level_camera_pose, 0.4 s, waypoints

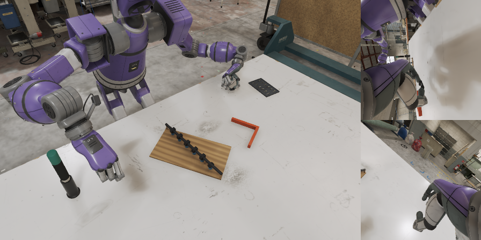R -187 574 389, 0 100 0, 74 0 -68, 21, tips 17 22 106, 17 71 108, 7 44 74, -10 41 66. L 286 813 1084, 22 58 -78, 95 5 31, 9, tips 18 -30 106, 18 -64 108, 6 -45 63, -11 -43 55. Base. Camera 1596, 0 69 72, 100 -1 0
R453644347500600500574500432021t500500500i500500500m500500500r500500500 L572703521522558422595505531009t500500500i500500500m500500500r500500500 B500500500

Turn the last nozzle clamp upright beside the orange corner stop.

Rt500500501i500499500m500500499 L562680495514583446586517549000t500496498i501505499m500500501
